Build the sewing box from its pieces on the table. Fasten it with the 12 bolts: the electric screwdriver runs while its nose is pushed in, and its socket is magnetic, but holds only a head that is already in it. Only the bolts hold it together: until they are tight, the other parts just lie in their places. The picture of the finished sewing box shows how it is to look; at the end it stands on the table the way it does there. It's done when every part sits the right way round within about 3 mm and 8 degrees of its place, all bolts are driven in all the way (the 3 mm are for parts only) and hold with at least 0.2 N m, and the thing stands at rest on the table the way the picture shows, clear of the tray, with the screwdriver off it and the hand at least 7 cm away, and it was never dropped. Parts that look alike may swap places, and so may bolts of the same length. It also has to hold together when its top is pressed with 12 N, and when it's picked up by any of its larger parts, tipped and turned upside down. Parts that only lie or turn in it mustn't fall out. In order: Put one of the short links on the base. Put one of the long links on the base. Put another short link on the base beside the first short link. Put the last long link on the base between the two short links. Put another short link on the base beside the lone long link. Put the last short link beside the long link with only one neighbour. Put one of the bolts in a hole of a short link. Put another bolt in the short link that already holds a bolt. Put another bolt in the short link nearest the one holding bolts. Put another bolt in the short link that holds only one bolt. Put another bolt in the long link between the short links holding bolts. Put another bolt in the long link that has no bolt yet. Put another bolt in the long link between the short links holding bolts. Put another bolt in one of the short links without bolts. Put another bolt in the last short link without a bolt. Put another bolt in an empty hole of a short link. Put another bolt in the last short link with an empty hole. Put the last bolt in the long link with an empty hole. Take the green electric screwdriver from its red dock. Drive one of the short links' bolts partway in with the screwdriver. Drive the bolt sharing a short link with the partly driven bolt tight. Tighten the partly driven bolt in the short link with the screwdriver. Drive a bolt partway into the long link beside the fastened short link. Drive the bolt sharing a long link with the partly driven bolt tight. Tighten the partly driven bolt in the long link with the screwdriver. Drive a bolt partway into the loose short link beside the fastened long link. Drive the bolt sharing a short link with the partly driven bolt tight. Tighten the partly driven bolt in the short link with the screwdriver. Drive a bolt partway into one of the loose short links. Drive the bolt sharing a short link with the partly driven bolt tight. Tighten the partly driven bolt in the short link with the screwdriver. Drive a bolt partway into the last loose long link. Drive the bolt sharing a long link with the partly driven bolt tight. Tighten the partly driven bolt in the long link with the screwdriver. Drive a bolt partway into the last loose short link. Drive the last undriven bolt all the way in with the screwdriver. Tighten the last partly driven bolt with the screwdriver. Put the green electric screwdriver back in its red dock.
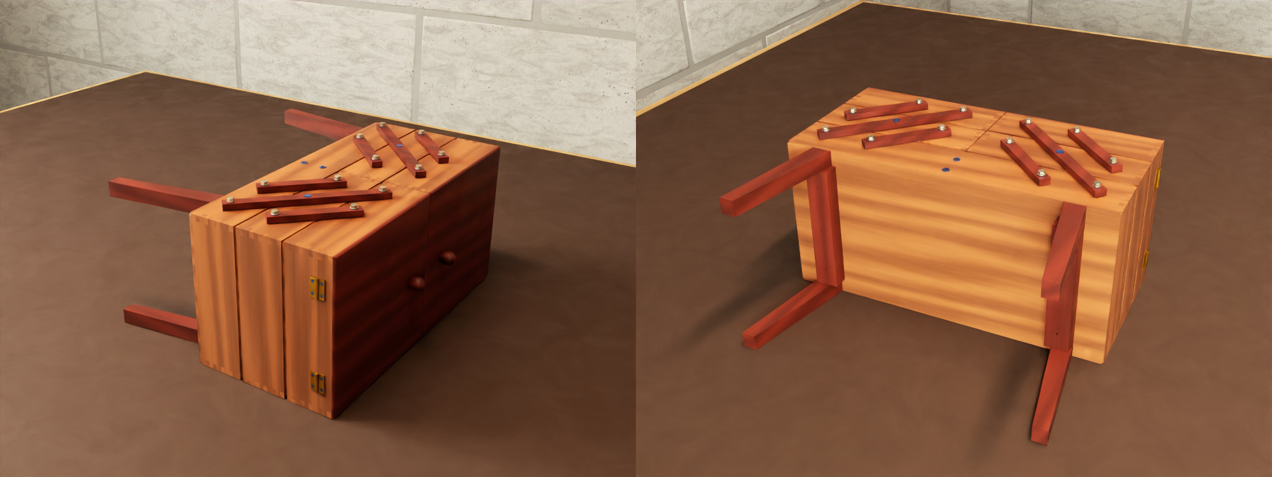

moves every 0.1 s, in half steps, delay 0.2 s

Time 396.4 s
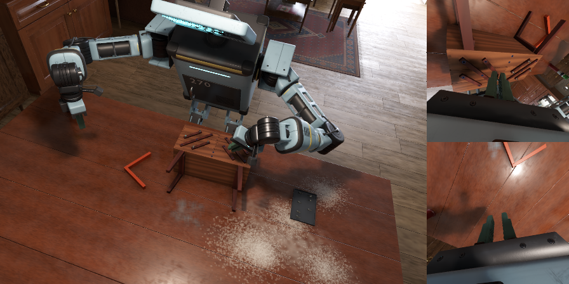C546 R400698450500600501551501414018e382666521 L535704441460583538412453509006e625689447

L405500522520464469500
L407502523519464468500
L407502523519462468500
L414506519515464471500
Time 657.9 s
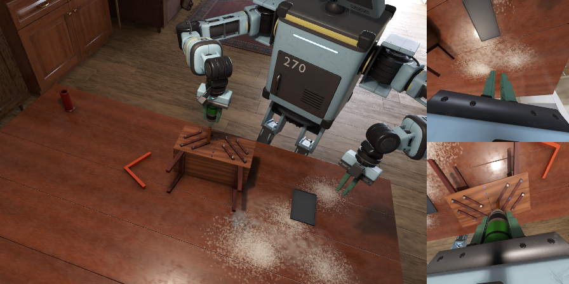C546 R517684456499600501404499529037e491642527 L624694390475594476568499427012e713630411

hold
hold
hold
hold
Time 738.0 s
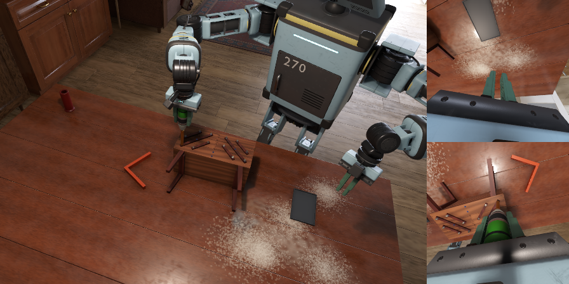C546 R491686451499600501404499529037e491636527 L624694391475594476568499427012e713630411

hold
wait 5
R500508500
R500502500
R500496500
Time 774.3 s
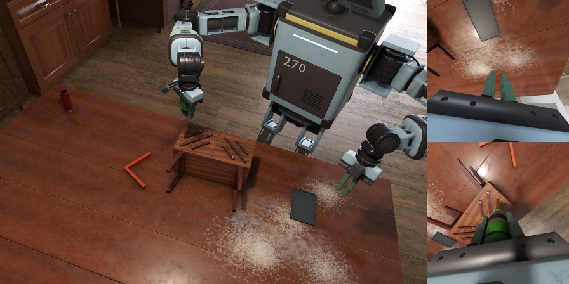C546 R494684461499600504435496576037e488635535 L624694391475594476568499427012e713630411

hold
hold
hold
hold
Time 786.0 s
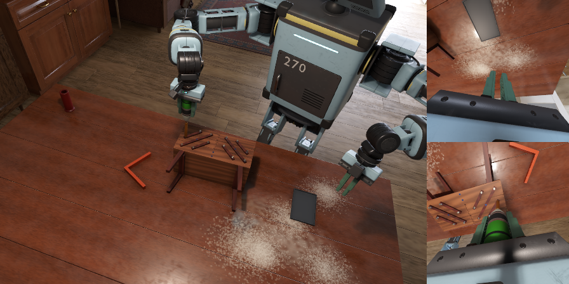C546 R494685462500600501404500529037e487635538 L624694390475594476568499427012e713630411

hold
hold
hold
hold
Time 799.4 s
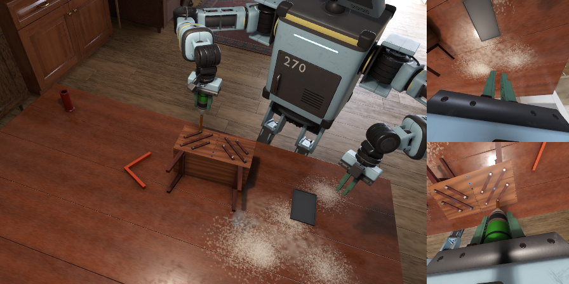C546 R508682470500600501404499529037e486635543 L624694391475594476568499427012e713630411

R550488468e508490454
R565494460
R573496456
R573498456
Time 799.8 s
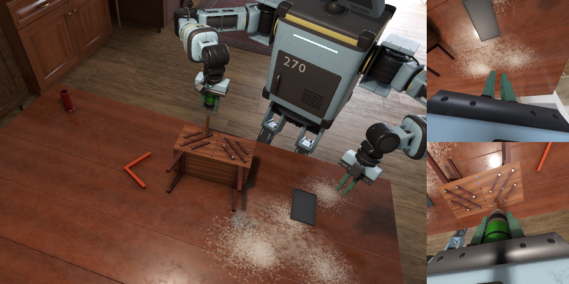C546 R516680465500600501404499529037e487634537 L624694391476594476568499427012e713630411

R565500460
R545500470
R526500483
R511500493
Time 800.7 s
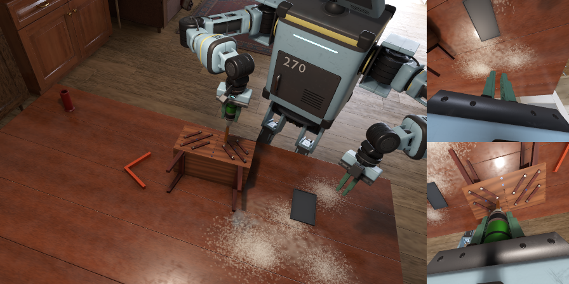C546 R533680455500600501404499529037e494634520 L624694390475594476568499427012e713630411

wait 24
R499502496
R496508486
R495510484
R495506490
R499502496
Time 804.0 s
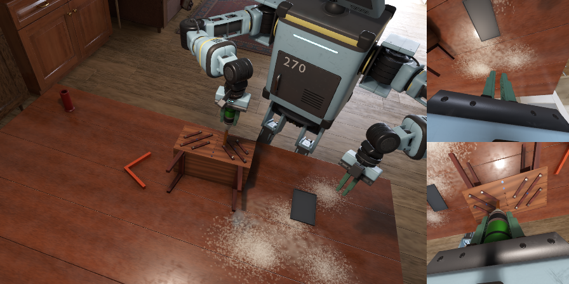C546 R532682452500600501404499529037e495635518 L624694391475594476568499427012e713630411

R500500500
R500502500
hold
R501500498501484498500
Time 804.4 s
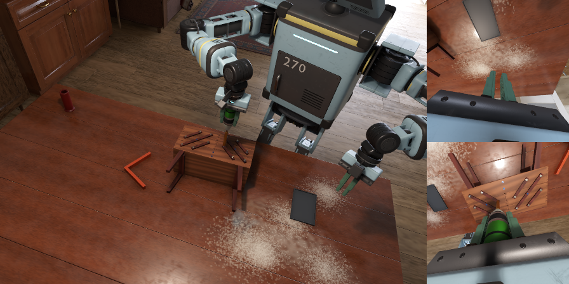C546 R532683452500600501404499529037e495635518 L624694390475594476568499427012e713630411

R497500495503454497500
R496498492506432494500
R494498492504426493500
R496498492504462495500
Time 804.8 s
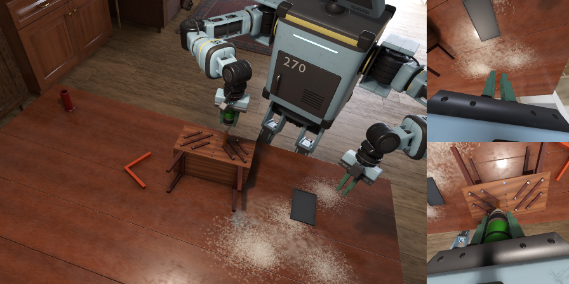C546 R532684451501600502401500513037e495636517 L624694391475594476568499427012e713630411

R499498497504528499500
R501498498505578504500
R500498500505598506500e500494500
R500498500504604508500
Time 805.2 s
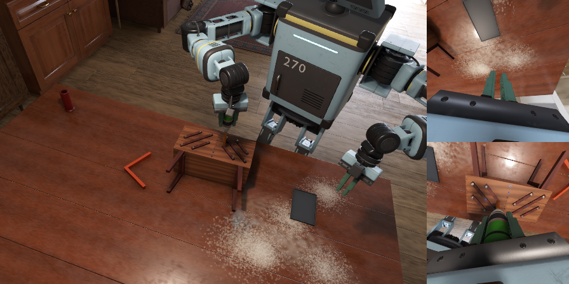C546 R531684450503600507400504493037e496636515 L624694391475594476568499427012e713630411

R500498500504604508500
R502500501503582505500
R502500501501540503500
hold
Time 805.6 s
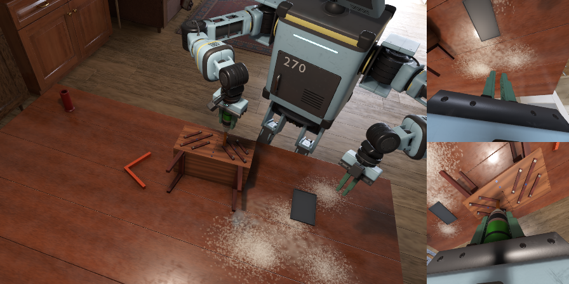C546 R531684450504600507423498564037e496635515 L624694391475594476568499427012e713630411

R500498500501500498500
hold
hold
hold
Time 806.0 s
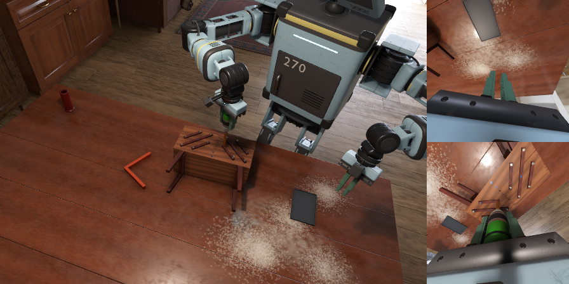C546 R531684450503600507435497576037e496635515 L624694391475594476568499427012e713630411

hold
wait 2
R501498503498496499500
R504500508495488503500
R505500510492480504500
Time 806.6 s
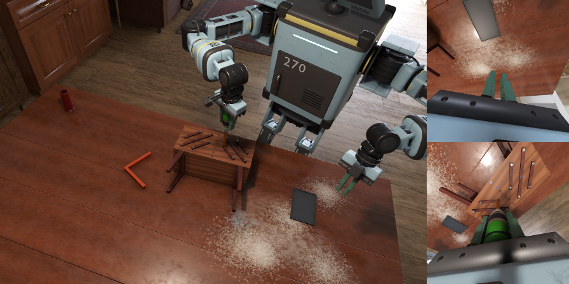C546 R531684450504600507435497576037e496635516 L624694391475594476568499427012e713630411

R507500511492478504500
R506500506494478505500
R502500501497478501500
R501500498500480500500
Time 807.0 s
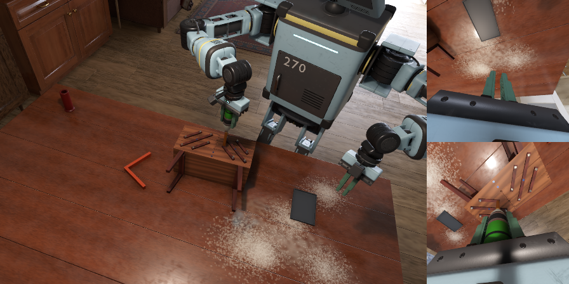C546 R532684452500600501425499566037e495635518 L624694391475594476568499427012e713630411

R503500499500480500500
R504500501498478499500
R501500503499478497500
R497500501499478497500
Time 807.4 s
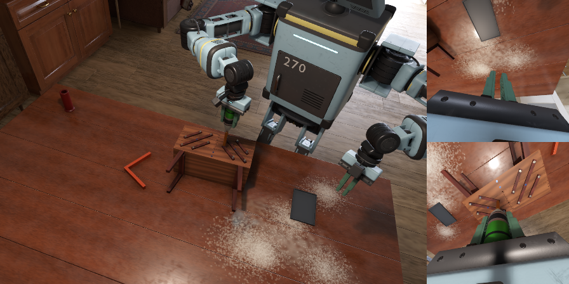C546 R533684452499600501415498553037e495635518 L624694391475594476568499427012e713630411

R498500499501478498500
R498500499500478500500
R500500500500480500500
R500500500500484500500
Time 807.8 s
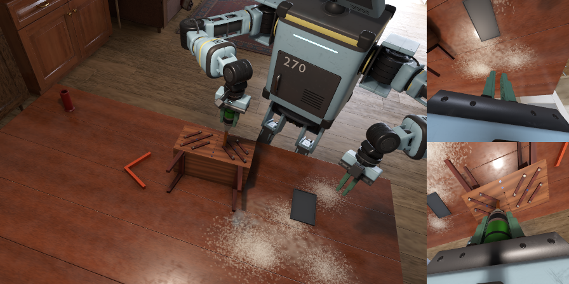C546 R532684452500600501407499538037e495635518 L624694391475594476568499427012e713630411

hold
hold
R500500500500500500500
hold
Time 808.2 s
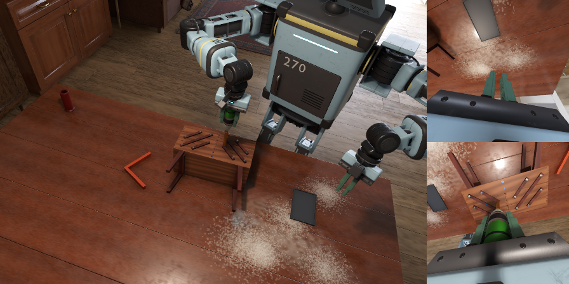C546 R532684452499600501404499529037e495635518 L624694391475594476568499427012e713630411

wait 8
R500502500
R500506500
R500508500
R500508500
hold
R500506500
R500506500
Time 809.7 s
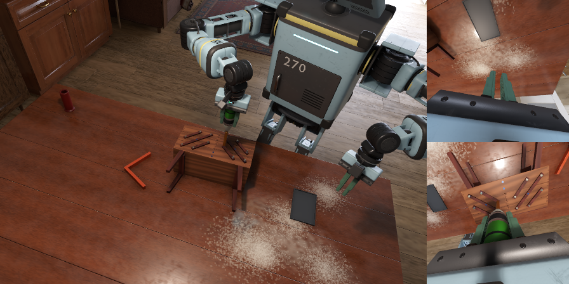C546 R532684452499600501404499529037e495635518 L624694391475594476568499427012e713630411

hold
hold
R500506500
hold
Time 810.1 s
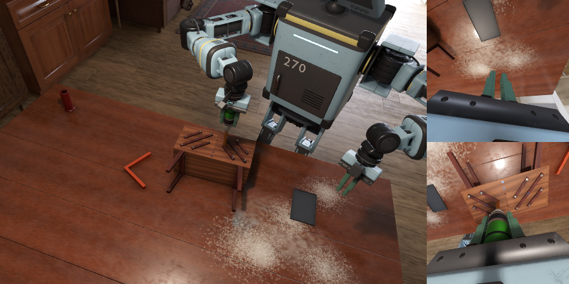C546 R532684452499600501404499529037e495636518 L624694391475594476568499427012e713630411

R500508500
hold
hold
hold
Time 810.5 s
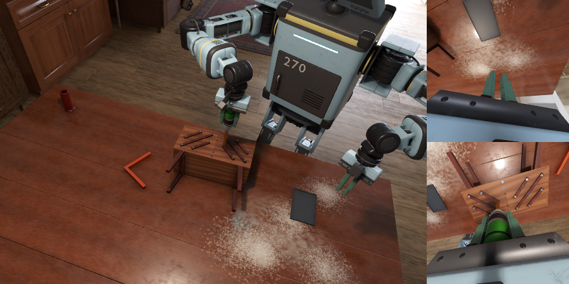C546 R532685452499600501404499529037e495636518 L624694391475594476568499427012e713630411

hold
hold
hold
R500502500
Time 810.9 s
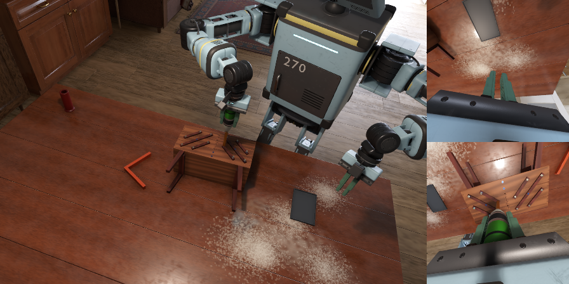C546 R532685452499600501404499529037e495636518 L624694391475594476568499427012e713630411

R500498500
R500498500
hold
hold
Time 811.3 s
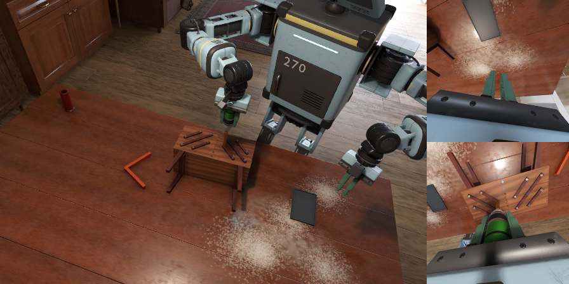C546 R532684452499600501404499529037e495635518 L624694391475594476568499427012e713630411

hold
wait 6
R500498500
R500490500
R500484500
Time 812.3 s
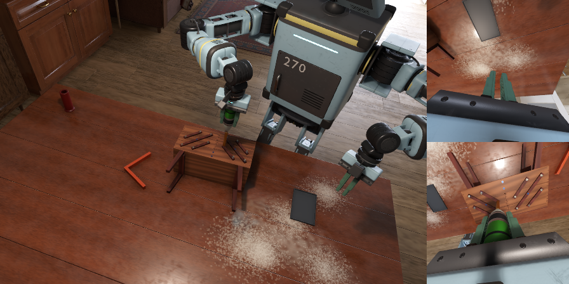C546 R532684452499600501404499529037e495635518 L624694391475594476568499427012e713630411

R500480500
R506484494
R519484481
R530486465
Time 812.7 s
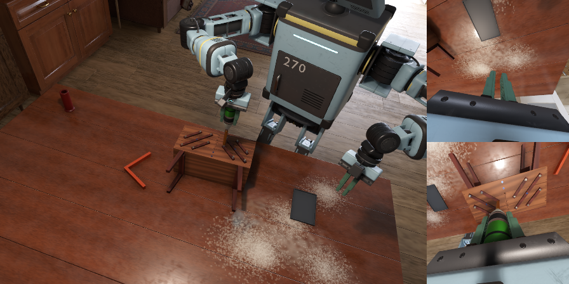C546 R532682452499600501404499529037e495634518 L624693390475594476568499427012e713630411

R538492453
R535498455
R525500468
R514500483
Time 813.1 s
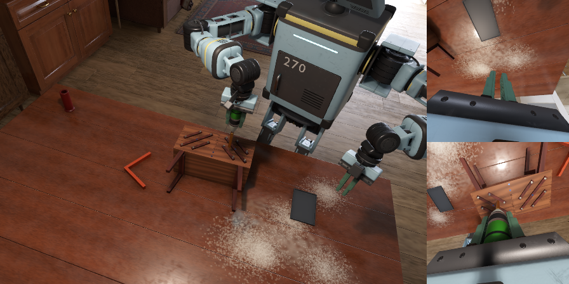C546 R538679445500600501404499529037e499633511 L624694391475594476568499427012e713630411

hold
hold
R500498500
hold
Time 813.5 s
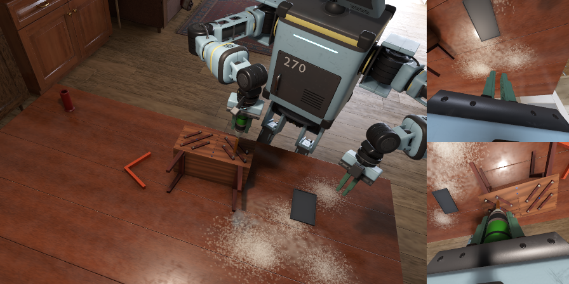C546 R541680441499600501404499529037e503633506 L624694391475594476568499427012e713630411

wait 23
R499504496
R498512487
R498512487
R500506494
R499502497
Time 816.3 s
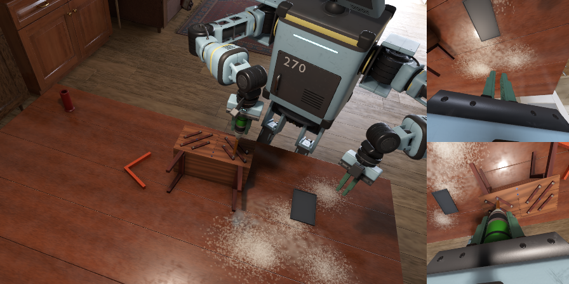C546 R541681439499600501404499529037e503634505 L624694391475594476568499427012e713630411

R500502500
R500502500
R500502500
hold
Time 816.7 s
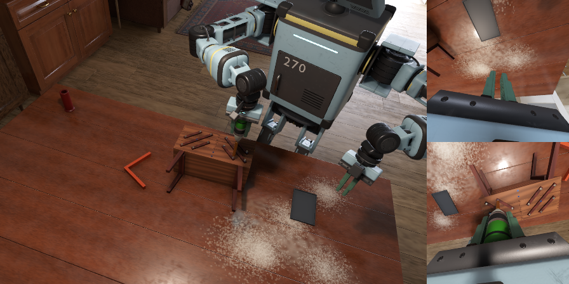C546 R541682438499600501404499529037e504634505 L624694391475594476568499427012e713630411

R500500500
R500502500
R500502500500498500500
R501502503497474503500
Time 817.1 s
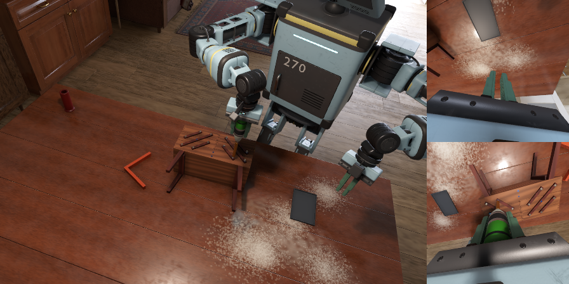C546 R541683438499600501404499529037e504635505 L624694390475594476568499427012e713630411

R504502508494446506500
R507502511493430508500e493490510
R507502511495430509500
R506502508496482505500
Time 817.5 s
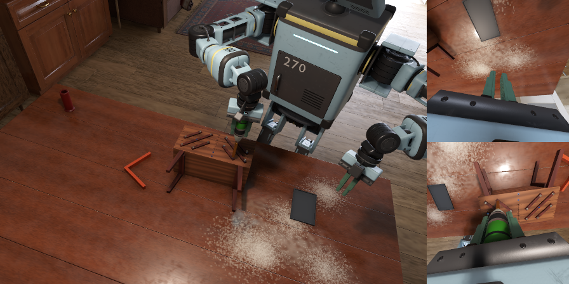C546 R541683439497600498400497509037e503634506 L624694390475594476568499427012e713630411

R503502505494546498500
R501502503494586494500
R500502500495602490500
R502502501495606490500
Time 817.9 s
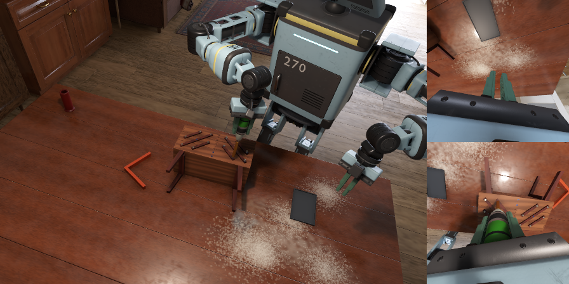C546 R542683441493599492400493497037e502633507 L624694391475594476568499427012e713630411

R502502501495604490500
R502502501498572493500
R502502501499530496500
R502502501501508498500
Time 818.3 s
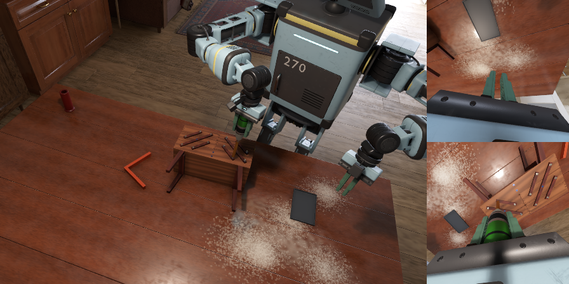C546 R543683441493599492426500567037e502635508 L624694391475594476568499427012e713630411

R500502500
hold
hold
hold
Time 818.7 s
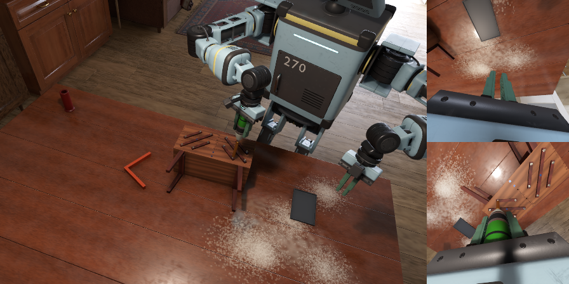C546 R543683441493599492435502576037e502636507 L624694391475594476568499427012e713630411

R500502500502494501500
R500502500503458503500
R500502500505420506500
R500502500506402506500
R502502501508398507500
